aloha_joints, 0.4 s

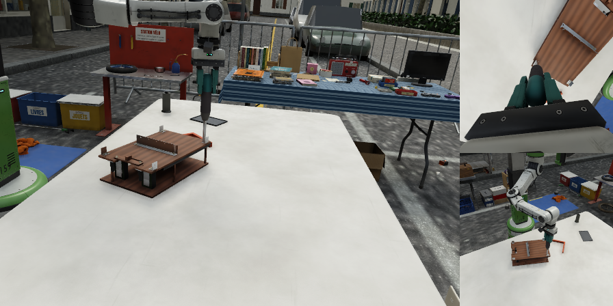R joints 60 73 -83 78 -111 93 86, 849 -178 1017, 1 -5 -100, -94 -35 0, 32. Torso joints 546. Base. Camera 1051 -1331 1266, -9 93 -36, 99 13 7
[1.050, 1.270, -1.456, 1.366, -1.937, 1.617, 1.501, 0.34, 0.546, 0.000, 0.000, 0.000]

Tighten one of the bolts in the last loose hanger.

[1.054, 1.270, -1.452, 1.369, -1.935, 1.614, 1.514, 0.00, 0.546, 0.000, 0.000, 0.000]
